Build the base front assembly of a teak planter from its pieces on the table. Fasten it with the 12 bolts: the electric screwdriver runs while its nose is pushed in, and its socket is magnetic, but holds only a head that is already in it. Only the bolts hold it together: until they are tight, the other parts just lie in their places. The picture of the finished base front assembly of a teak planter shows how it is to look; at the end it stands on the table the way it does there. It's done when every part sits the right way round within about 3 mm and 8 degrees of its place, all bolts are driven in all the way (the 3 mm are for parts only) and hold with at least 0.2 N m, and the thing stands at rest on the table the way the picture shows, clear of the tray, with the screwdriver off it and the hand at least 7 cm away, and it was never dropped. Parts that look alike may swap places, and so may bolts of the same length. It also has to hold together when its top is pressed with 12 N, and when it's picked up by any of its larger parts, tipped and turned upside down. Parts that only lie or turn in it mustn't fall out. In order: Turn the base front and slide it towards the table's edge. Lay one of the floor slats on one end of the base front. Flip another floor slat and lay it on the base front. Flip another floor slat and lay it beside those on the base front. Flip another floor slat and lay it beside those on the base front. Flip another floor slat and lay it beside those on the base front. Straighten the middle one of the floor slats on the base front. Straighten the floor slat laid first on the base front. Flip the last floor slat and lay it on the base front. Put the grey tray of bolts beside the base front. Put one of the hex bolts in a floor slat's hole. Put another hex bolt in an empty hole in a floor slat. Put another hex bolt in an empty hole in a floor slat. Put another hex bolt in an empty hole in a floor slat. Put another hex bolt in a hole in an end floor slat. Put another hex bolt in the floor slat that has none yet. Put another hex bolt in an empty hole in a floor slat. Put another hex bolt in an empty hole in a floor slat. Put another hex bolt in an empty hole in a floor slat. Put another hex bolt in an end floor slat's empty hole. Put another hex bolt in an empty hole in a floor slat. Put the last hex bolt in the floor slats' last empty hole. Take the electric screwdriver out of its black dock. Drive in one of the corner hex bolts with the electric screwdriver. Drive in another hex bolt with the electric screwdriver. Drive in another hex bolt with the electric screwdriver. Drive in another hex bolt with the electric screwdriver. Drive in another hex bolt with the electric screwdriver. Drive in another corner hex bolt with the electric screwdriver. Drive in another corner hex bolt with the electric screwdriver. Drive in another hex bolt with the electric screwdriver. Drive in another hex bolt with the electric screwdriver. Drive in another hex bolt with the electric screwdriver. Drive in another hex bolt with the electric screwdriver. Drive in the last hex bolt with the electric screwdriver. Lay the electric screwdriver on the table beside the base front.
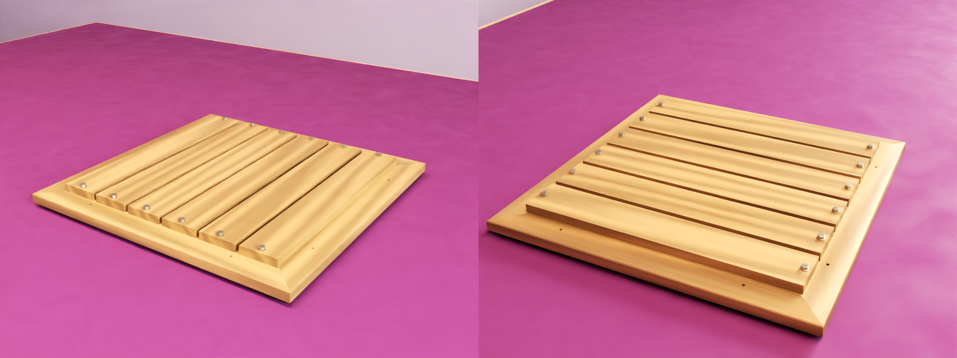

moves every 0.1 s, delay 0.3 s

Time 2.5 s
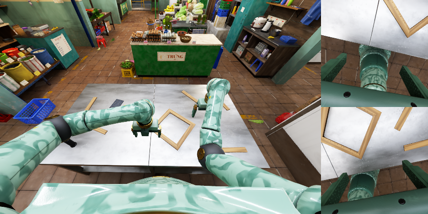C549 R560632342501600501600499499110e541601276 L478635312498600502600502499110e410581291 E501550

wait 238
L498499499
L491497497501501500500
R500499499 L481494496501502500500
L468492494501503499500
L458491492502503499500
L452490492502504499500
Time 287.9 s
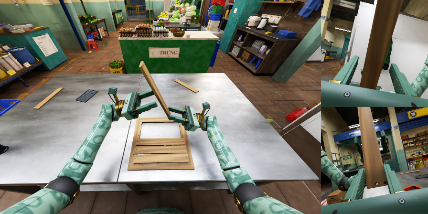C544 R505587327408461498498501600038e568613256 L493564327591460503504501400064e419608260 E499545

L500499499500500500460
L500499499500500500460
L500500499500500500460
L500500499500500500462
hold
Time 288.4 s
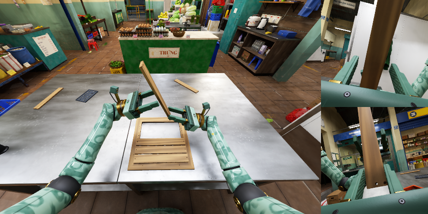C544 R505587327408461498498501600038e568613256 L494563327591460503504501400051e419608260 E499545

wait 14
R500499500500500500526
hold
hold
L500499500
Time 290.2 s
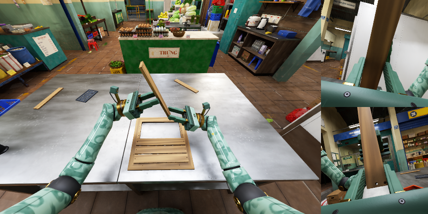C544 R505587327408461498498501600040e568612256 L494563327591459504504501400038e419608260 E499545

R500500499
R505501499
R511503500
R522508500500500499500
R532513499499500497500
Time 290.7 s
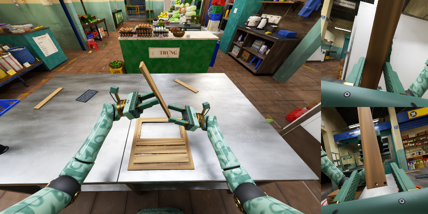C544 R505587327408461498498501600064e568612256 L494563327591460504504500400038e419608260 E499545

R536515497498501491500
R534514496496501485500
R532513494495501478500
R531512493494502473500
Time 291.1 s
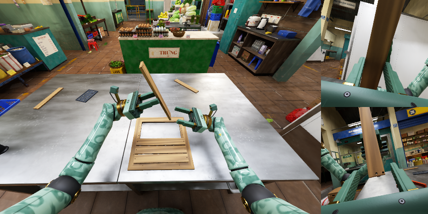C544 R517592327406467500499503600064e577611254 L494563327591460504504500400038e419608260 E499545

R531513493493503470500 L501504499500500504500
R532514493492503469500 L503510499500500509500
R532514493492504470500 L504519499500500516500
R532513493493505471500 L505527499500500524500
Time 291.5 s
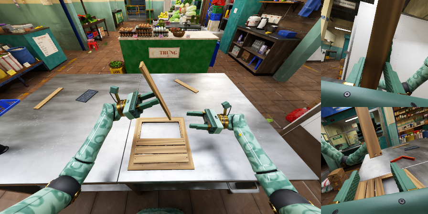C544 R531597325400503504504511599064e596604251 L494564327592461504504500400038e418608260 E499545

R533512491493505470500 L505531499500500528500
R535510491493506469500 L505531500500500528500
R536510492494507469500 L505532502500500529500
R535510493494507471500e521469501 L504532503500500530500
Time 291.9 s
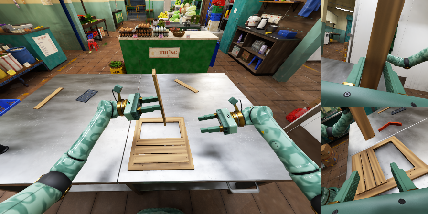C544 R544603322412546508517517597064e613591249 L496574326600491504504501400038e409603264 E499545

R534509492495507472500 L502533503499500531500
R534508492496507472500 L501534502499500531500
R535508491496508472500 L500532501500500530500
R535507491496508473500 L500530501500500529500
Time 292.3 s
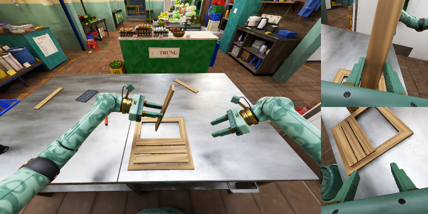C544 R558607319437577510533514593064e622580249 L499587327596529503503502400038e403595270 E499545

R527505493497506479500 L499530502500500529500
R517503495498504487500 L498532502500500530500
R507502497499502494500 L498532501500500531500
R503500499 L497531501500500532500
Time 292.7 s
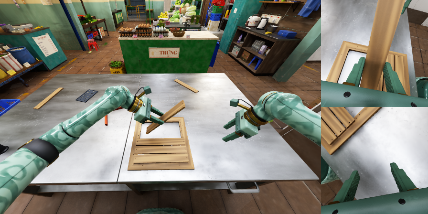C544 R573611316475596511548502588064e627568250 L499603328571570503502502400038e405582283 E499545

L496530501500500531500
L496528501500500531500
L498526500500500527500
L499524500500500521500
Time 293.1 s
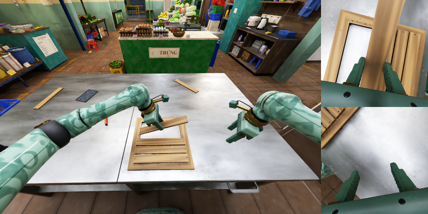C544 R575611315481598511549500587064e627567250 L498617329533594502502502400038e416573293 E499545

L499523499500500512500
L500520500501500505500
L500517499
L500512499
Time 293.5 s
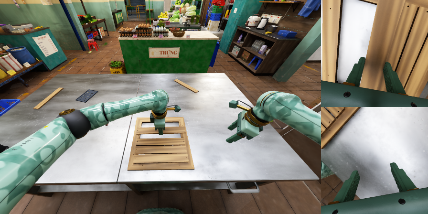C544 R575611315481598511549500587064e627567250 L497627329503600501501501400038e428569297 E499545

L500506500
hold
hold
hold
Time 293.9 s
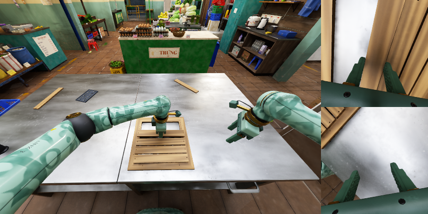C544 R575611315481598511549500587064e627567250 L497634330501600502501502400038e432573296 E499545

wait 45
L500500499
L500501499499500500500
L499502500497500500500
L499502500496500499500
L500503500496499499500
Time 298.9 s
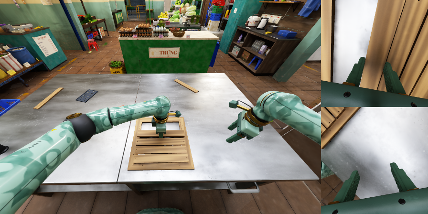C544 R575611315481598511549500587064e627567250 L497634330501600502501502400038e432573296 E499545

L499504500497499500500
L499504500498500500500
L499503500
hold
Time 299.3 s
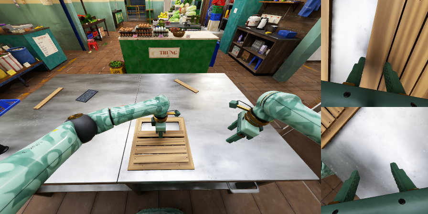C544 R575611315481598511549500587064e627567250 L497636330502600496502496400038e433573295 E499545

L500500500
hold
hold
hold
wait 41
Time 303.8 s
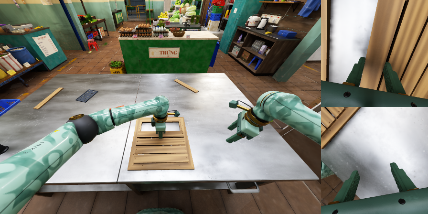C544 R575611315481597511549500587064e627567250 L497637330502600495502495400038e433574295 E499545

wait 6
L500499499
L499499499
L499500500
L499501500
hold
hold
hold
hold
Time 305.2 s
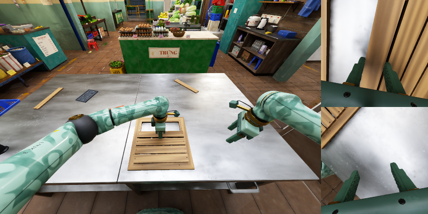C544 R575611315481597511549500587064e627567250 L497637330502600495502495400038e433574295 E499545

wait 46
L500500500500500500515
L500500500500500500509
hold
hold
hold
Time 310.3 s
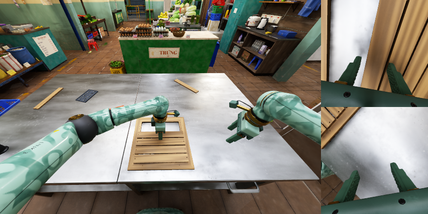C544 R575611315481598511549500587064e627567250 L497637330502600495502495400047e433574295 E499545

L500496499
L499490499
L498482500
L496476499500500499525
L488476496500498499500
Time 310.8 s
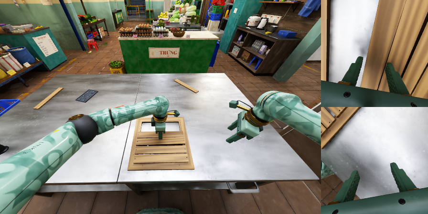C544 R575611315481597511549500587064e627567250 L497636330502600495502495400047e433573296 E499545

L475480493501495499500
L463485492502493498500
L455488491502492497500e450498488
L453491489502491498500
